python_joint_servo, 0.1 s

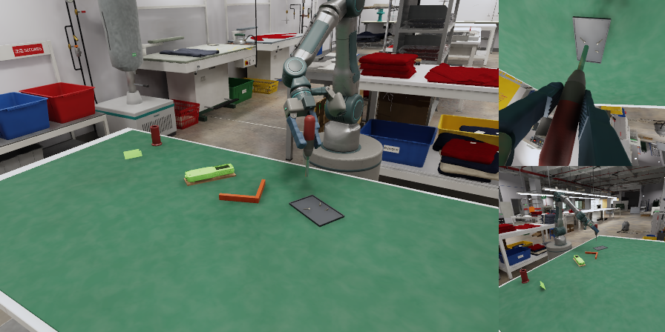R joints 10 3 125 62 42 -102, 528 59 205, 49 51 -71, -73 69 -1, 32. Torso joints 14. Base. Camera 1448 383 588, -78 -47 -43, -50 86 -2
arm.servo_j([0.179, 0.059, 2.182, 1.090, 0.730, -1.782])
arm.gripper.move(0.032)
torso.move(0.014)
base.move(0.000, 0.000, 0.000)

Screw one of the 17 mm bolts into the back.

arm.servo_j([0.139, 0.133, 2.220, 1.217, 0.683, -1.941])
arm.gripper.move(0.020)
